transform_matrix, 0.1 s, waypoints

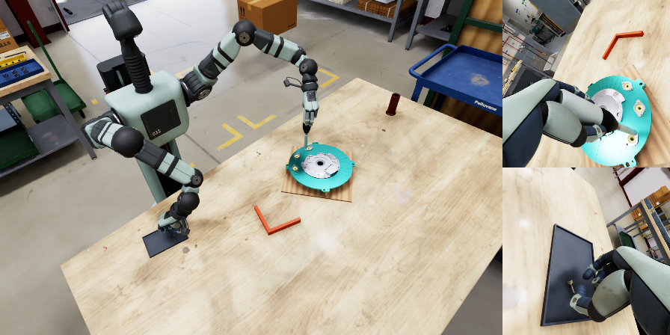R 430 -200 26, 0 -1 -100, -71 -71 0, 4, tips 14 27 91, 15 51 92, 5 37 62, -9 34 55. L 483 449 203, 1 -4 -100, -82 57 -3, 27, tips 12 -19 105, 19 -59 105, 5 -59 106, -9 -37 47. Base. Camera 1124 -329 983, -56 41 -72, 65 75 -7
right matrix: 0.707 -0.708 0.003 0.430 -0.708 -0.707 -0.006 -0.200 0.006 0.003 -1.000 0.026; gripper: 0.004; thumb: 0.014 0.027 0.091; index: 0.015 0.051 0.092; middle: 0.005 0.037 0.062; ring: -0.009 0.034 0.055
left matrix: -0.575 -0.818 0.010 0.483 -0.817 0.575 -0.042 0.449 0.028 -0.032 -0.999 0.203; gripper: 0.027; thumb: 0.012 -0.019 0.105; index: 0.019 -0.059 0.105; middle: 0.005 -0.059 0.106; ring: -0.009 -0.037 0.047
base: 0.000 0.000 0.000

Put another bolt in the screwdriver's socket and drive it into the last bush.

right matrix: 0.706 -0.708 -0.004 0.430 -0.708 -0.706 -0.002 -0.200 -0.002 0.004 -1.000 0.026; gripper: 0.005; thumb: 0.015 0.027 0.090; index: 0.015 0.052 0.092
left matrix: -0.575 -0.818 0.010 0.483 -0.817 0.574 -0.042 0.450 0.029 -0.032 -0.999 0.199; gripper: 0.012; thumb: 0.013 -0.035 0.101; index: 0.018 -0.051 0.103; middle: 0.006 -0.050 0.103; ring: -0.008 -0.035 0.048
